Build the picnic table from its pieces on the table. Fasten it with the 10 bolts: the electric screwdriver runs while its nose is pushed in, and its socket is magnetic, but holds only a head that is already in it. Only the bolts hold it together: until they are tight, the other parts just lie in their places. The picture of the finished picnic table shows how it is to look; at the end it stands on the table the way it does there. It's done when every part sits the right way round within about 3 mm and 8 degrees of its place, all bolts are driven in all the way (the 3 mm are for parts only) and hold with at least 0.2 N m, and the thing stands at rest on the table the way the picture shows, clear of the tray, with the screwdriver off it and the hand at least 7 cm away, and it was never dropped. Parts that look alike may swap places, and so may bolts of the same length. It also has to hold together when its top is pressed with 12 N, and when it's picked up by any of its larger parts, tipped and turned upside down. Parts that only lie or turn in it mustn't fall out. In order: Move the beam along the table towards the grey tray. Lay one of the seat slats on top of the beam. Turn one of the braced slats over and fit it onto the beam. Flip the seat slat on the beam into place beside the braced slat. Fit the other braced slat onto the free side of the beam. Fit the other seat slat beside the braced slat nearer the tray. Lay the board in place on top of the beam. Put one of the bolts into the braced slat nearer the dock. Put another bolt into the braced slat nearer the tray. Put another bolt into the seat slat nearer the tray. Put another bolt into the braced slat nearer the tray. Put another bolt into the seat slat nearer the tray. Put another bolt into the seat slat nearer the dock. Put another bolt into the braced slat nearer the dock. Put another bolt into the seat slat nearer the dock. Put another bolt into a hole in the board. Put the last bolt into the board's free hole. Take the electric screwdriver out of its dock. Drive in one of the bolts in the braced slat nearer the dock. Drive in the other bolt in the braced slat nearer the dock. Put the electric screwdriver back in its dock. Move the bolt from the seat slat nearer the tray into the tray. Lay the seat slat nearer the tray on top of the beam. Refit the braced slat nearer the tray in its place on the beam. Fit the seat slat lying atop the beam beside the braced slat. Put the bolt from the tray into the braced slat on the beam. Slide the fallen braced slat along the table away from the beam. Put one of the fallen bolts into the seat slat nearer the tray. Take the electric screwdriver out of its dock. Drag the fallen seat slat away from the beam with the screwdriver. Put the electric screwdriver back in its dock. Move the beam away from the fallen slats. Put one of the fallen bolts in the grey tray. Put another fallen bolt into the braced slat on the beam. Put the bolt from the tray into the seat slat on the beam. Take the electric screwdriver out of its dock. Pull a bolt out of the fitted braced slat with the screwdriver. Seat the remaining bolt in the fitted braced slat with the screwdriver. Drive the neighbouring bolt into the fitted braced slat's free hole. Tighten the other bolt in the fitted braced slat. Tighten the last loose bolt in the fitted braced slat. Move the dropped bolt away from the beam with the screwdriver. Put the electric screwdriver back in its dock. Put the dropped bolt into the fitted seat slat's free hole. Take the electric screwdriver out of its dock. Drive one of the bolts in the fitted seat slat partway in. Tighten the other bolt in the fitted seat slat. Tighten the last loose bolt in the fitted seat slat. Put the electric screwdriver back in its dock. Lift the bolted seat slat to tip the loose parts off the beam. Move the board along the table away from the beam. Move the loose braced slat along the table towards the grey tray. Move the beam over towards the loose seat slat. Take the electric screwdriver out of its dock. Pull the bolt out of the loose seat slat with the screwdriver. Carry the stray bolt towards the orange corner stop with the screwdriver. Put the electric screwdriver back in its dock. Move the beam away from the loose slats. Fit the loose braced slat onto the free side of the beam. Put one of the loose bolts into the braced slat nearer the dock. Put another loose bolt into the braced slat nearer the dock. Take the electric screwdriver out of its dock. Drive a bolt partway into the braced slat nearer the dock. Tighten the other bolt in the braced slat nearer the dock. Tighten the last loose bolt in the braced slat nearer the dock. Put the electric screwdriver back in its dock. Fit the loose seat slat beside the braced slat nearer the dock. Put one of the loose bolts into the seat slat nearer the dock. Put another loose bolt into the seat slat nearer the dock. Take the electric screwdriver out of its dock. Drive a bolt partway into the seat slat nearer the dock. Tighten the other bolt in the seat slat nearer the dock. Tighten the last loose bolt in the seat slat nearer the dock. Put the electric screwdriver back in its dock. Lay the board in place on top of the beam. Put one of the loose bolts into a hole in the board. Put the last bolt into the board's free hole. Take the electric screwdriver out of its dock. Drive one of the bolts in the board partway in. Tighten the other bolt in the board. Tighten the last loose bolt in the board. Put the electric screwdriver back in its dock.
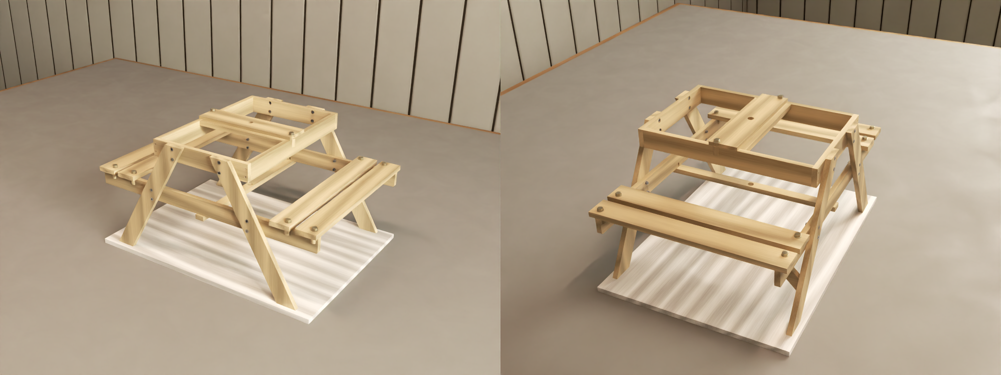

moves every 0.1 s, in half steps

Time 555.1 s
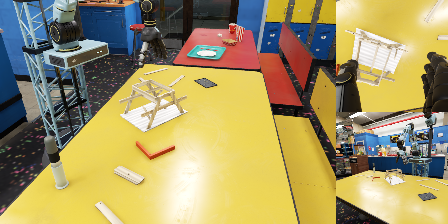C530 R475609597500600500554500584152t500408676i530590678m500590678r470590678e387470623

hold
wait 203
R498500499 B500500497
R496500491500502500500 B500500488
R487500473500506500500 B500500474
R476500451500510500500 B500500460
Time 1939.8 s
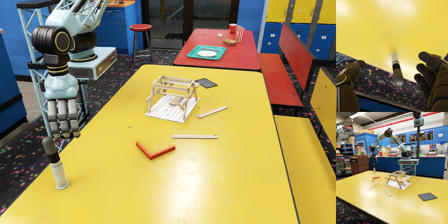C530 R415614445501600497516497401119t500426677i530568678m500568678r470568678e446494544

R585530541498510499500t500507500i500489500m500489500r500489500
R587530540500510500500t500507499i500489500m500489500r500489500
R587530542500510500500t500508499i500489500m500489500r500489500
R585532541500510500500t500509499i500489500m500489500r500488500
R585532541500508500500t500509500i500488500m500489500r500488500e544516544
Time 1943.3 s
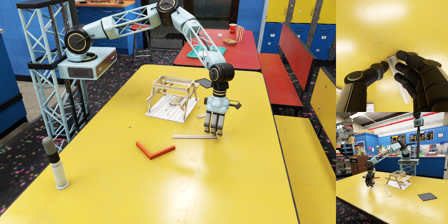C530 R554668512497600493461492408014t500480676i530518678m500518678r470517678e500548605

hold
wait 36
R503504499502500501500
R504510497504500500500
R504518497506500501500
R502518496
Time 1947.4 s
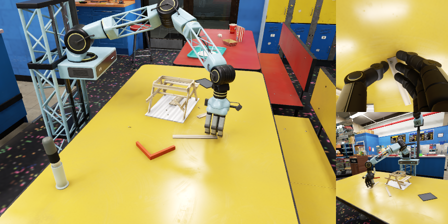C530 R554669511496600495461494408014t500480676i530518678m500518678r470517678e501550602

R501514498
R498508499
hold
hold
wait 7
R501502498
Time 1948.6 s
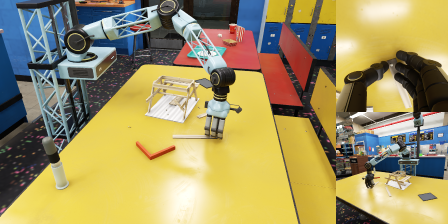C530 R554672511496600496461495408014t500480676i530518678m500518678r470517678e501551601

R503504499e503510499
R501504498
hold
R500502500
hold
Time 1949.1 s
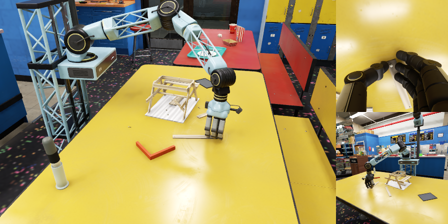C530 R555672511496600496461495408013t500480676i530518678m500517678r470517678e501552601

hold
hold
hold
Rm500501501
hold
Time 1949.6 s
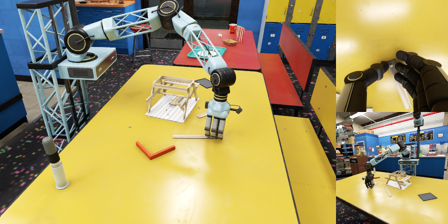C530 R555672511496600496461495408013t500480676i530518678m500517678r470517678e501552601

hold
hold
hold
hold
hold
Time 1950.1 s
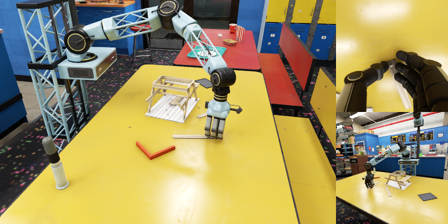C530 R555672511496600496461495408013t500480676i530518678m500517678r470517678e501552601

hold
hold
Rm500502501
hold
hold
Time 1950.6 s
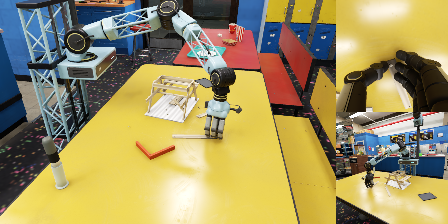C530 R555672511496600496461495408013t500480676i530518678m500517678r470517678e501552601

hold
hold
hold
hold
hold
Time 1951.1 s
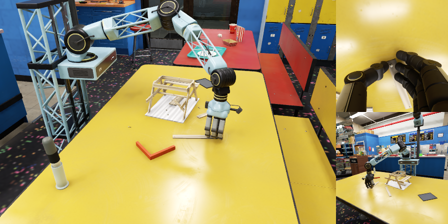C530 R555672511496600496461495408013t500480676i530518678m500517678r470517678e501552601

hold
hold
hold
hold
hold
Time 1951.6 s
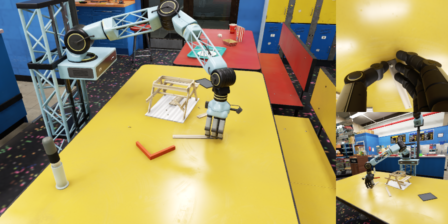C530 R555672511496600496461495408013t500480676i530518678m500517678r470517678e501552601

hold
Rm500503501
hold
Rt500501500m500501501
Rt500504500i500496500m500496500r500496500
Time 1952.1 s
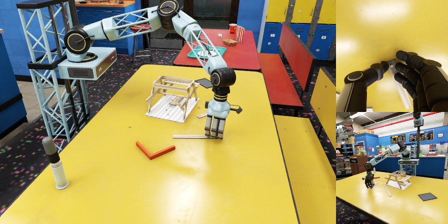C530 R555672511496600496461495408013t500481676i530517678m500517678r470517678e501552601

Rt500505500i500495500m500495500
Rt500505500m500495500r500495500
Rt500501500i500495500m500500499r500495500
Ri500495500m500501500r500495500
Ri500495500r500495500
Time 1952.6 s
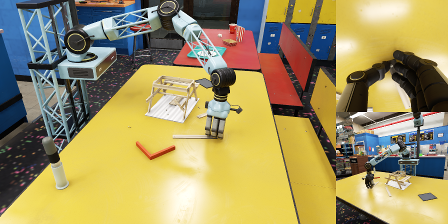C530 R555672511496600496461495408008t500484676i530510678m500515678r470510678e501552601

Rt500503499i500500499m500500501r500499500
Rt500513495i500496498m500495498r500496498
Rt500522490i500492496m500490496r500492496
Rt500525487i500489495m500487495r500489495
Rt500520489m500487495
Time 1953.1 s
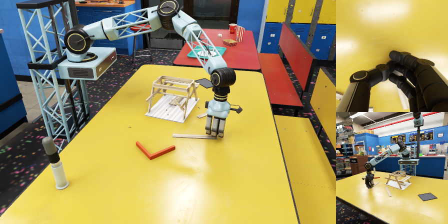C530 R555672511496600496461495408000t500495672i530502674m500515678r470502675e501552601

Rt500514493i500495498m500483494r500494498
Rt500509496m500487495
Rt500509496i500498500
Rt500509495m500487495
R500506500
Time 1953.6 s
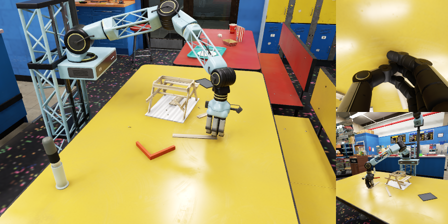C530 R555672511496600496461495408000t500502669i530497673m500514677r470497673e501552601

hold
hold
Rm500486495
hold
hold
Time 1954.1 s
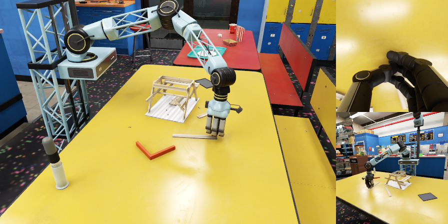C530 R555672511496600496461495408000t500502669i530497672m500514678r470497673e501552601

hold
hold
hold
hold
hold
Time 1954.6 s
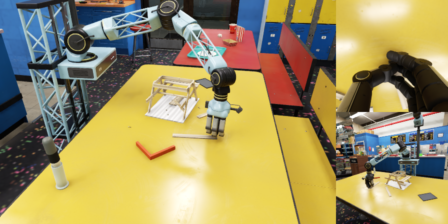C530 R555672511496600496461495408000t500502669i530497672m500514678r470497673e501552601

hold
hold
hold
hold
hold
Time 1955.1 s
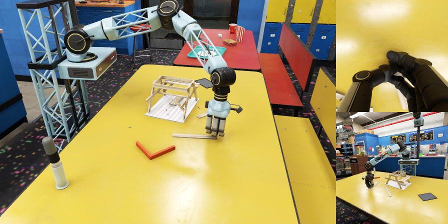C530 R555672511496600496461495408000t500502669i530497672m500514678r470497673e501552601

hold
hold
hold
hold
hold
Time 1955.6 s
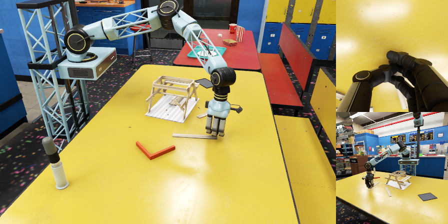C530 R555672511496600496461495408000t500502669i530497672m500514678r470497673e501552601

hold
hold
hold
Rt500511495i500498500m500484494r500498500
hold
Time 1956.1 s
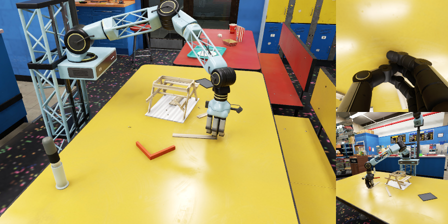C530 R555671511496600496461495408000t500502669i530496673m500514678r470496673e501552601

Rt500511494
hold
hold
hold
R498506499t500511493i500498499m500482493r500498499
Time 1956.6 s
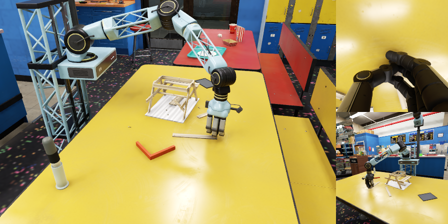C530 R555671511496600496461495408000t500503669i530495672m500515679r470495673e501552601

R496502498
R496498498t500511494i500499500
R498494499
R500490500
R500488500t500511493
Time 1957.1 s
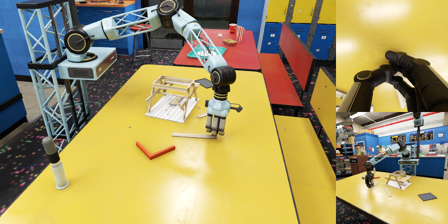C530 R555670511496600496461495408000t500503670i530494672m500515679r470493672e501551601

R499488502
R499488502
R500492500
hold
hold
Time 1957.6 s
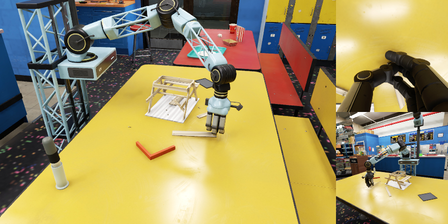C530 R555668511496600496461495408000t500504669i530494672m500515679r470493672e500549601

hold
hold
hold
hold
hold
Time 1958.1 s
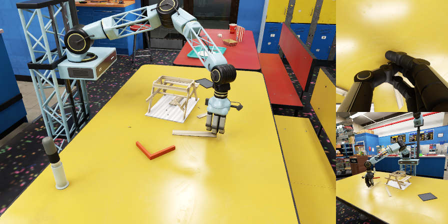C530 R555668511496600496461495408000t500504669i530494672m500515679r470493672e500549601

hold
hold
hold
hold
hold
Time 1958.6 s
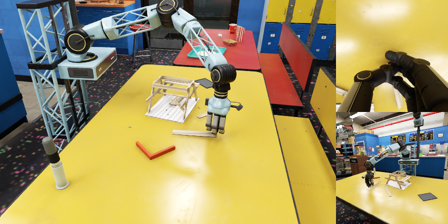C530 R555668511496600496461495408000t500504669i530494672m500515679r470493672e500549601

hold
hold
hold
hold
hold
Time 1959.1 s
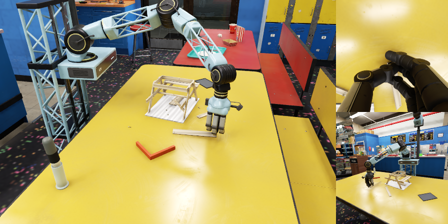C530 R555668511496600496461495408000t500504669i530494672m500515679r470493672e500549601

hold
hold
hold
hold
hold
